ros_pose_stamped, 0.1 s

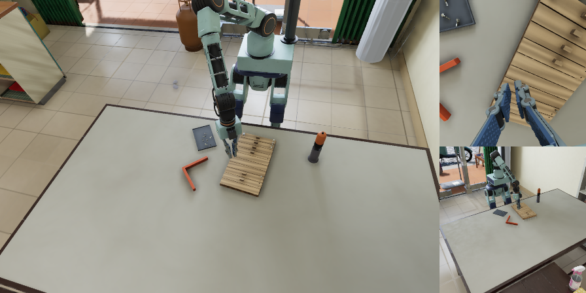R 552 -43 82, 14 8 -99, -53 85 0, 11. Base. Camera 1201 130 1025, -57 -20 -80, -23 97 -8
pose: {position: {x: 0.5522, y: -0.0432, z: 0.0815}, orientation: {x: -0.272, y: 0.959, z: 0.021, w: 0.077}}
gripper: {position: 0.0110}
base: {forward: 0.0000, left: 0.0000, turn_left: 0.000}

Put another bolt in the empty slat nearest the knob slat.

pose: {position: {x: 0.5282, y: -0.0862, z: 0.0815}, orientation: {x: -0.373, y: 0.919, z: 0.052, w: 0.121}}
